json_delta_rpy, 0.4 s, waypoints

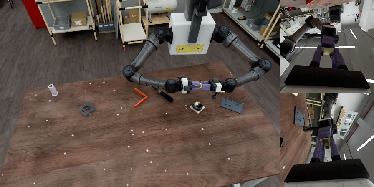R 470 -19 960, 0 100 0, -34 0 94, 20. L 471 19 955, -1 -100 -1, 94 -2 34, 31. Base. Camera 1288 -386 1824, -66 -1 -75, 1 100 -2

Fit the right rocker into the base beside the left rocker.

{"right": {"position": {"x": -6.0, "y": -58.2, "z": 0.8}, "rotation": {"roll": 0.0, "pitch": 0.0, "yaw": -0.1}}, "left": {"position": {"x": 1.7, "y": -0.5, "z": -4.2}, "rotation": {"roll": 3.9, "pitch": -1.0, "yaw": -1.0}, "grip": 0.00}, "base": {"forward": -0.1, "left": 0.0, "turn_left": 0.0}}
